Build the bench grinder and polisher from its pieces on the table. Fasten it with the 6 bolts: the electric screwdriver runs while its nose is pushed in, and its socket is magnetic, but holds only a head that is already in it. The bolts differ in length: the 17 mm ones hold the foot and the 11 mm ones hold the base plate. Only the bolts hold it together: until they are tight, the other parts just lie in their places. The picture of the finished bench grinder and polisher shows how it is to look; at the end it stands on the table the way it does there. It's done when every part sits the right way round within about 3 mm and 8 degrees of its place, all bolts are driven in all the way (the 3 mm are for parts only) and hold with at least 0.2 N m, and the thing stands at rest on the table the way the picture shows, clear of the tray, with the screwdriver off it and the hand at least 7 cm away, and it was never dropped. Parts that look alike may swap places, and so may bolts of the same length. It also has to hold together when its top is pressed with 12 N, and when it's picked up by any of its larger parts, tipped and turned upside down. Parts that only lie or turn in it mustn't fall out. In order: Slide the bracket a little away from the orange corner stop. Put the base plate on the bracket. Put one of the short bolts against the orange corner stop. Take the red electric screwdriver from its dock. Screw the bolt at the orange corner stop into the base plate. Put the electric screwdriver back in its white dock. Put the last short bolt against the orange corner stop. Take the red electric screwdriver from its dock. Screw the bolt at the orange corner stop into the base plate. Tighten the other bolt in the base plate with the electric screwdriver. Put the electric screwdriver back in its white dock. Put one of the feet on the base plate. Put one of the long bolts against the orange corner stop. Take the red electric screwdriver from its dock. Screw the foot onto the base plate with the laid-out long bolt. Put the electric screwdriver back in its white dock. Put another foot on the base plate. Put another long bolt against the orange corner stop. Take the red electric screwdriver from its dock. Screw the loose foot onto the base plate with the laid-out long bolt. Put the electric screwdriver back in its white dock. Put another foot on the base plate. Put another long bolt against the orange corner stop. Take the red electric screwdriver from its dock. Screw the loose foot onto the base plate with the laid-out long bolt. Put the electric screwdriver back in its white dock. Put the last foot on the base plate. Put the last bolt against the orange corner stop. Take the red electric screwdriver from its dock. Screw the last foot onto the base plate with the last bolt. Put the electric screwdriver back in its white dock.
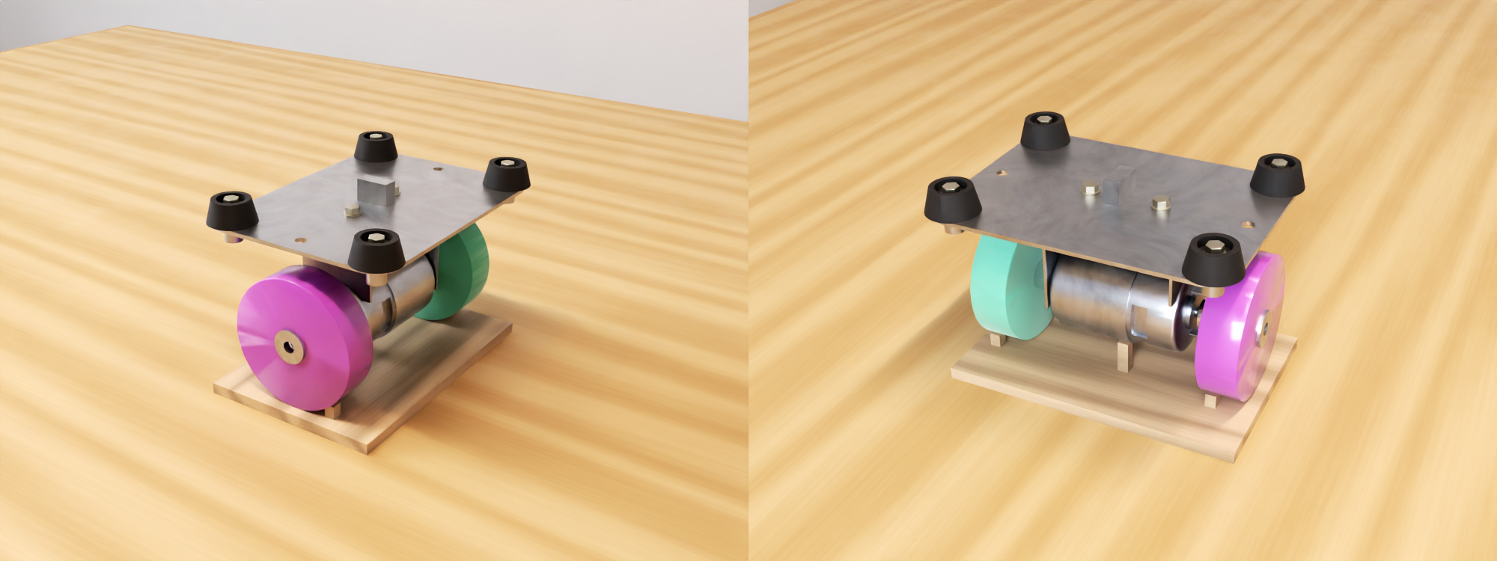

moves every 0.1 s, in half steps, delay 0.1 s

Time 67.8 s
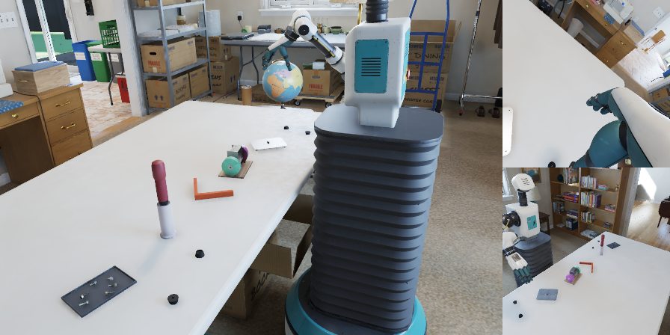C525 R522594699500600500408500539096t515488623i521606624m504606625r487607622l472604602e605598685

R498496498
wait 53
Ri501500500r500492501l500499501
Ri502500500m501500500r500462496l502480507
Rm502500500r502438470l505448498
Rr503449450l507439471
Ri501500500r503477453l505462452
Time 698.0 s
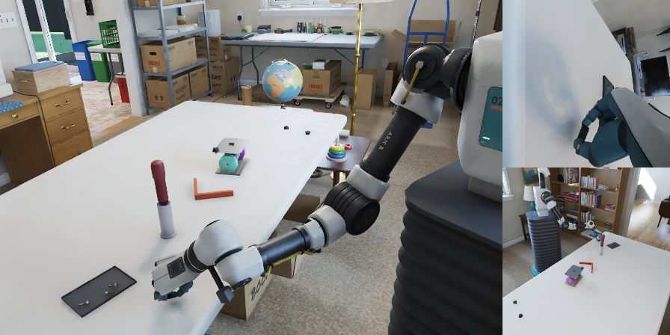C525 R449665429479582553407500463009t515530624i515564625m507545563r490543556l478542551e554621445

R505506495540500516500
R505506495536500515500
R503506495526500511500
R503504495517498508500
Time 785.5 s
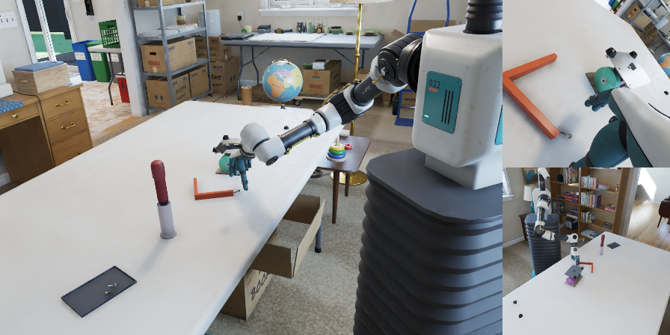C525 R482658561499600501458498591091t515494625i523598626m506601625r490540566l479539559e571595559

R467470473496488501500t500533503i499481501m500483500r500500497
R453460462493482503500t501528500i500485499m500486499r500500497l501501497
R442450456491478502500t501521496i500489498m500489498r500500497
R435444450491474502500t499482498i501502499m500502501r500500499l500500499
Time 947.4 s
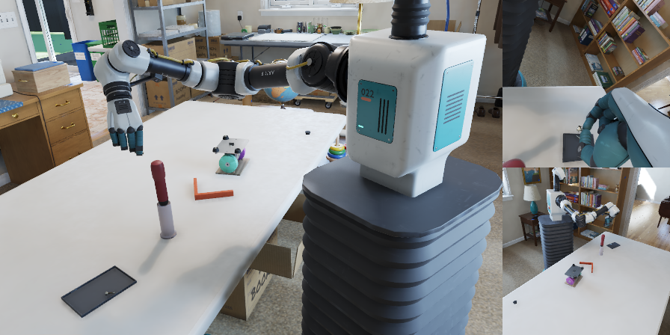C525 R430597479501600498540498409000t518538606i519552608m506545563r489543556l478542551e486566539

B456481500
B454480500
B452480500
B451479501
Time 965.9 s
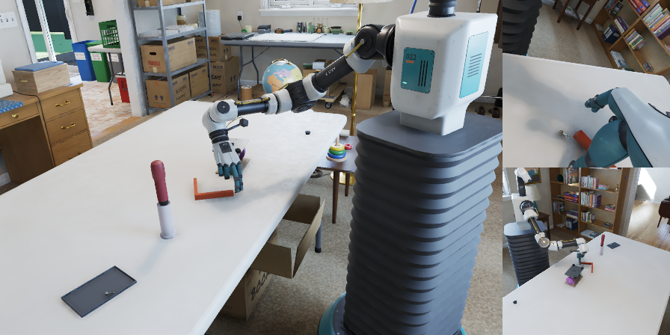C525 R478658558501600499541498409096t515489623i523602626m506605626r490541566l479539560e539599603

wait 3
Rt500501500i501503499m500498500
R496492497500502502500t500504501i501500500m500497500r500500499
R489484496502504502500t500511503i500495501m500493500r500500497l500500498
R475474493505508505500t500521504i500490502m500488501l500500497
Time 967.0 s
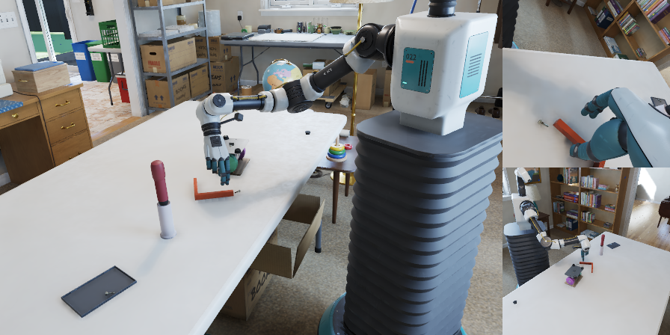C525 R465649555493600505527507404040t516527627i522581628m506584625r490540561l479539555e534598597

R424434472507534514500t499485498i501499498m500497500r500500505l499500504
R427430469506536511500t499476499i501507498m500505500l499501504
R432428464502538511500l500500503
R437428459498538510500m500504500l500500501
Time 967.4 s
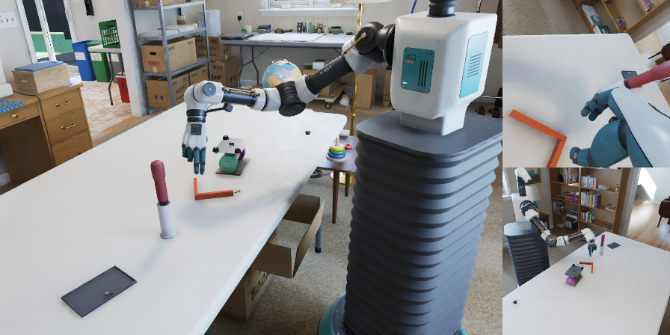C525 R448635548488599511500511401059t515511625i524584625m506585625r490540566l478540558e527596586

R442426454496538509500
R448426446495540505500l500499501
R453426439493538503500t500499500
R461430431490536500500
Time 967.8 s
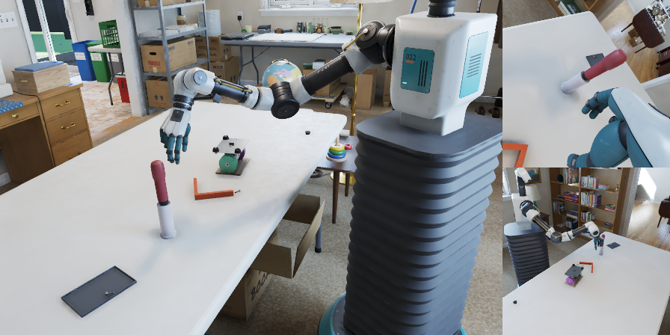C525 R436621538488599510472506404064t515508625i524586625m506586625r490540566l478539560e521593572

R471436423488534500500
R480442416486530497500
R487444412485528495500
R496448411485524493500
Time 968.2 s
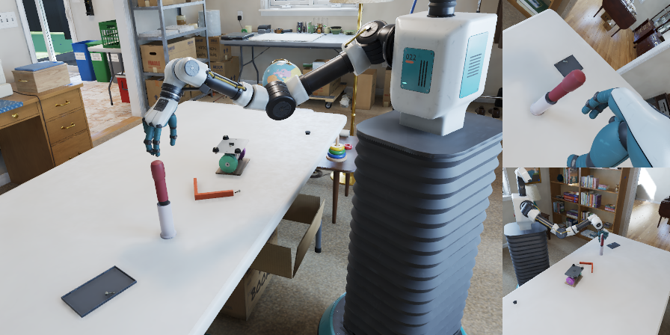C525 R431609520492600503450499413064t515507625i524586625m506586625r490540566l478539560e517588557

R505454407487520491500
R508466418489516492500
R510476429491512494500
R510496449493508496500
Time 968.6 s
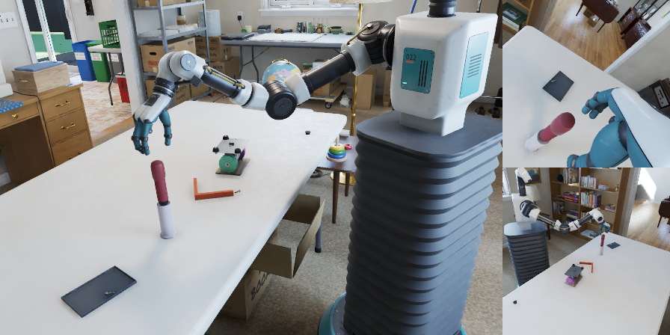C525 R432602502498600495440495420064t515507625i524586625m506586625r490540566l478539560e517584544

R508516469495504497500
R507538485
R505552495
R504562499500500500500
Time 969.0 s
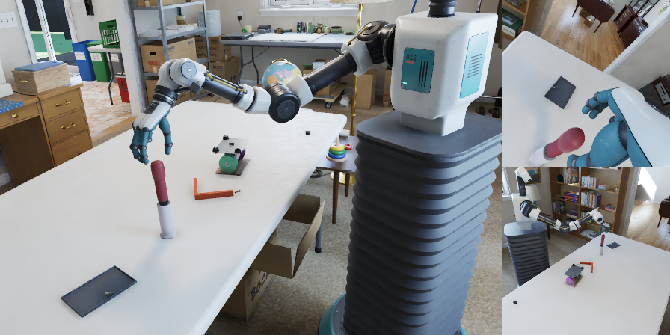C525 R432609498500600493438494422064t515507625i524586625m506586625r490540566l478539560e519587542

R504564499
R504558499
R504548501
R504534501
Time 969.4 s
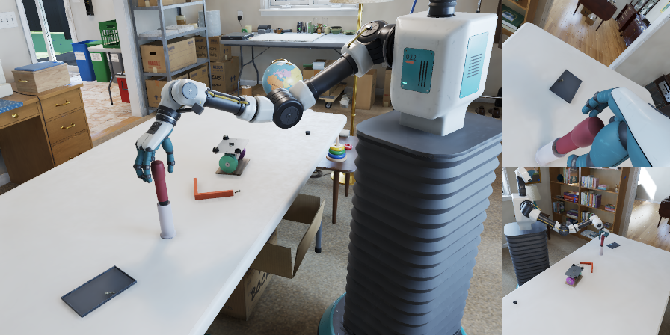C525 R433622498500600493438494422064t515507625i524586625m506586625r490540566l478539560e521591543

R504520501
R504508501
R504502501
hold
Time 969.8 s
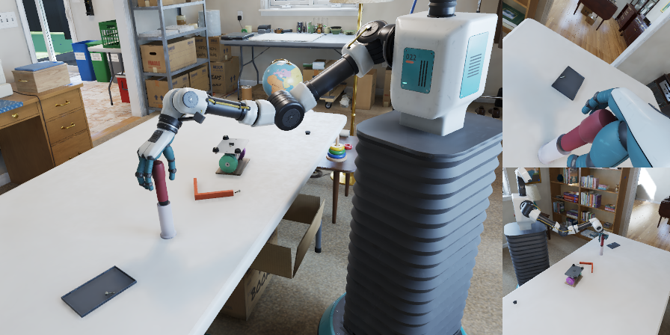C525 R433626498500600493438494422064t515507625i524586625m506586625r490540566l478539560e522592543

hold
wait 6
R505498503
R507502506
R505504503
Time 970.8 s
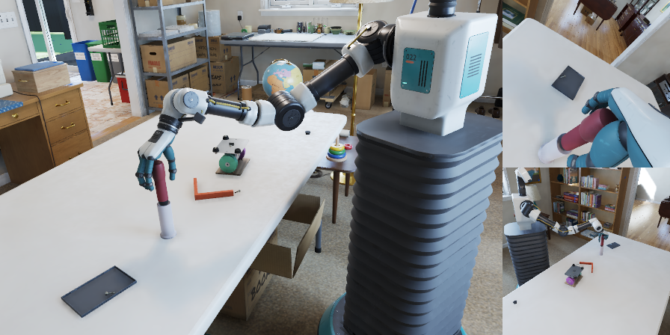C525 R433626499500600493438494422064t515507625i524586625m506586625r490540566l478539560e522593544

R504502501
R504502499
R504504501
R502504500
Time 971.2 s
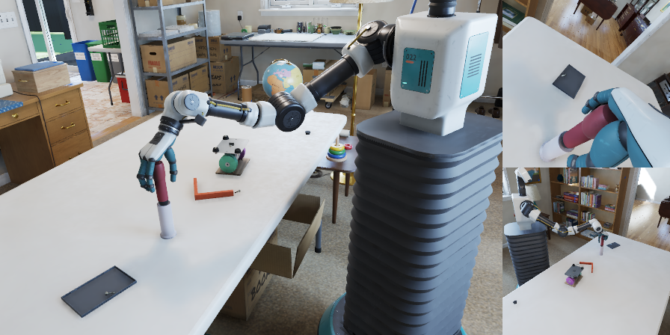C525 R433628499500600493438494422064t515507625i524586625m506586625r490540566l478539560e522594544

R502504500
R504502499
R504502499
R504502499
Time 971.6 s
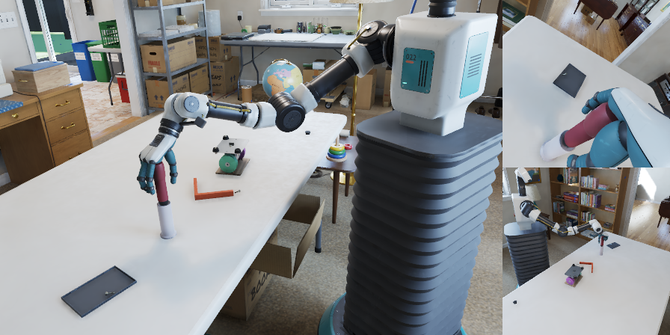C525 R433629499500600493438494422064t515507625i524586625m506586625r490540566l478539560e522594544

R504504499
R504506501
R504496501
hold
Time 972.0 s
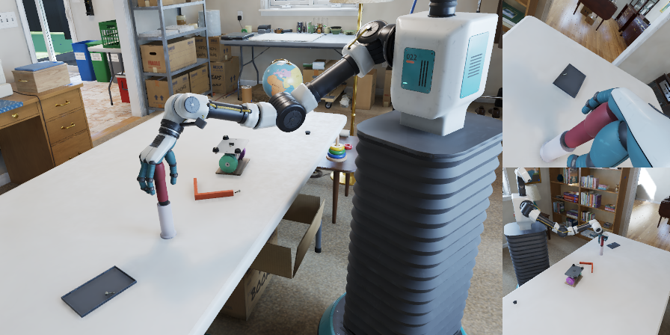C525 R433629499500600492438494422064t515507625i524586625m506586625r490540566l478539560e522594544

hold
hold
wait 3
Rt500510500i500489500m500489500
Rt500511500i500488500m500488500
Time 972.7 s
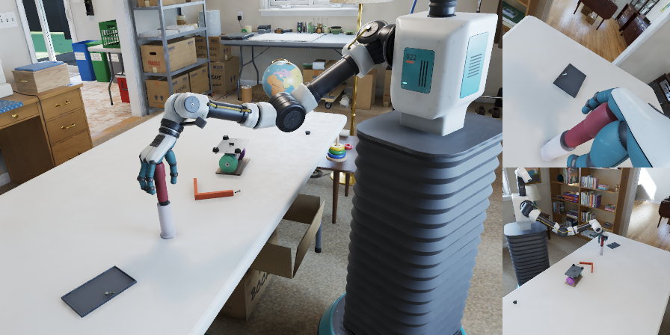C525 R433629499500600493438494422063t515507625i524585625m506586625r490540566l478539560e522594544

Rt500511500i500488500m500488500
Rt500504500i500495500m500495500
Rt500503500i500499500m500497500
Rt500503500i500501500
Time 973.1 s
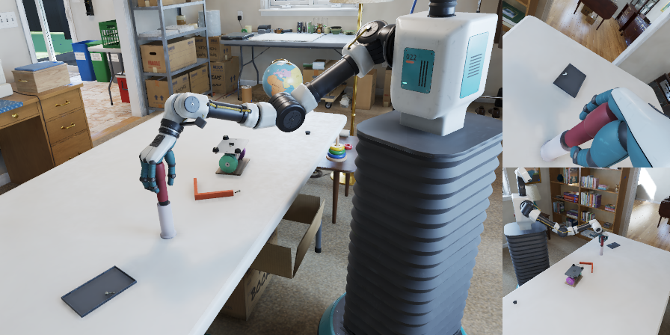C525 R433629499500600493438494422039t515519625i524572625m506573625r490540566l478539560e522594544

Rt500503499i500498499m500498499
Rt500509498i499494499m500495499r500500498l501501498
Rt501514497i499491499m500493498r500500497
Rt501510498i499494500m500495499r500500497l501500497
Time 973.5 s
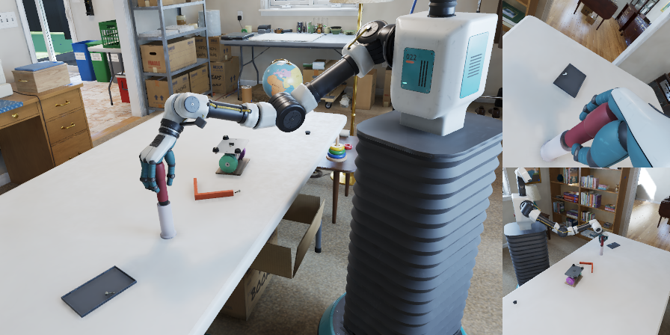C525 R433629499500600493438494422029t515526623i523569625m506570625r490540565l479539558e522594544

Rt501509498i500493499m500493498r500500497l500500497
Rt501514496i499491498m499490497r500500497
Rr500500497l500500498
Rt501516496i499490498m500489497r500501497l501501498
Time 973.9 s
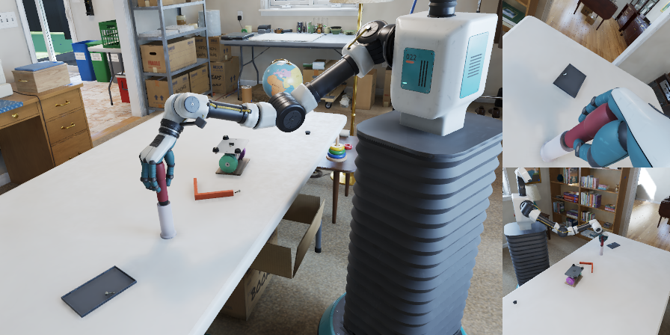C525 R433629499500600492438494422024t516529623i523567625m506568625r490540561l479540555e522594544

Rl501501498
Rr500501497l500501498
Rt501516495l500500498
Rr500501498l500501498
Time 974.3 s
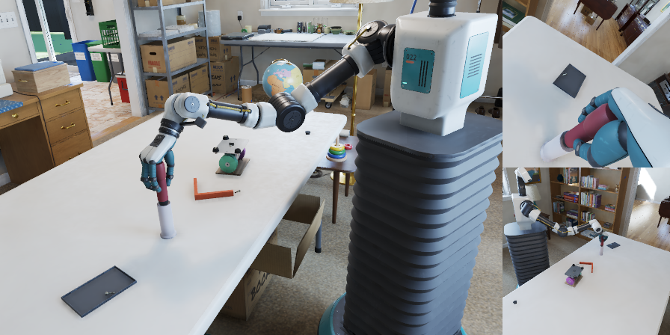C525 R433629499500600492438494422023t516529624i524566625m507568625r490541558l479541552e522594544

Rl500501499
Rr500501499
Rr500501499
hold
hold
hold
hold
hold
hold
Ri498490497
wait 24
Ri499490497
hold
hold
hold
hold
hold
hold
hold
hold
hold
hold
hold
hold
R504496501
R504488501
R502478500
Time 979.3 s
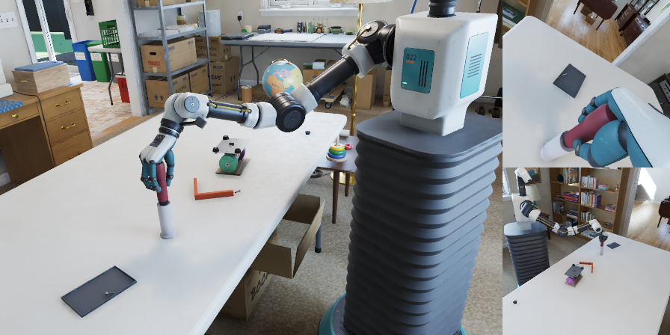C525 R433629499500600492438494422023t516529623i524566625m507568625r490543556l478542551e522594544

R502458498
R502438498500500502500
R504420499
R504414499
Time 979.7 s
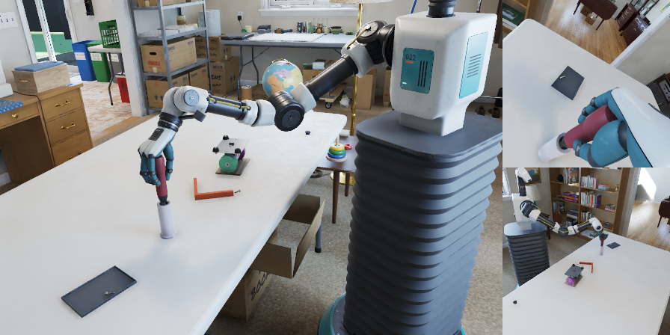C525 R433621499499600493438494422023t516528624i524565625m507567625r490543556l478542551e521592544

R502410498
R502414500
R501426504501498504500
R502442509504494509500
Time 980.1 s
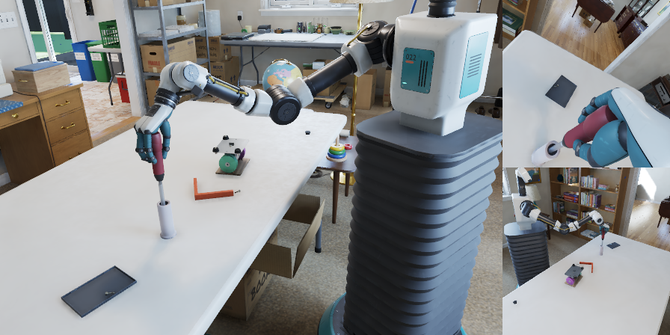C525 R433604499499600493438494422023t516528624i524565625m507567625r490543556l478542551e518586542

R503472515507490518500t502518495
R502500521509486524500
R504528529514480531500
R507542534517476538500
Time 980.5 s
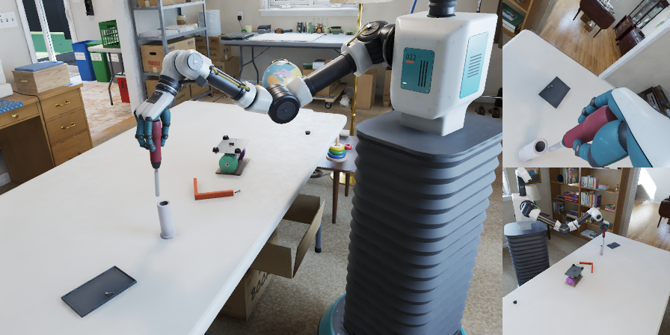C525 R432601503485599498446490416023t516528624i524565625m507567625r490543556l478542551e520591546

R513550535518474540500t501518494
R520550535520474541500m499491497
R526550534523472539500
R530548535523472537500
